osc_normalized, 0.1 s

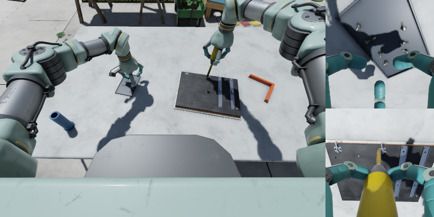R 654 -250 897, -3 1 -100, -64 -77 1, 28, tips 0 -25 132, 18 10 132, -18 10 132. L 628 155 793, 7 -8 -99, 28 96 -6, 43, tips 0 30 133, 26 -15 133, -26 -15 133. Base. Head 0 59. Camera 96 0 1368, 52 0 -86, 0 -100 0

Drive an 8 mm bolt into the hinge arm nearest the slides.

[0.000, -0.001, -0.006, -0.001, 0.011, 0.080, 0.82, 0.000, 0.000, 0.000, 0.000, 0.006, 0.006, 0.000, 0.000, 0.000, 0.000, 0.000, 0.000, 0.000, 0.000, 0.000, 0.39, 0.000, 0.000, 0.000, 0.000, 0.000, 0.000, 0.000, 0.000, 0.000, 0.000, 0.000, 0.000, 0.000, 0.000]
